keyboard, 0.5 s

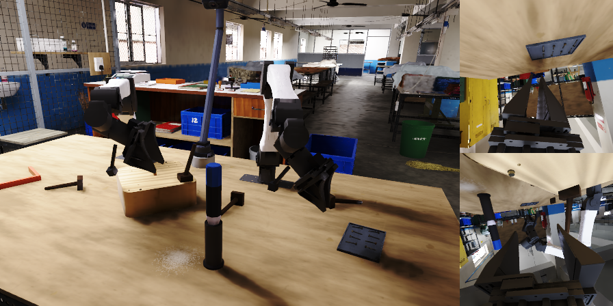R -202 305 841, 91 42 -8, 8 2 100, 74. L 238 360 713, 64 68 -37, 68 -27 68, 16. Camera 1220, 0 30 95, 100 -2 0

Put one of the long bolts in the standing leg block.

L> d85 f40 w3 k7 q18 j7
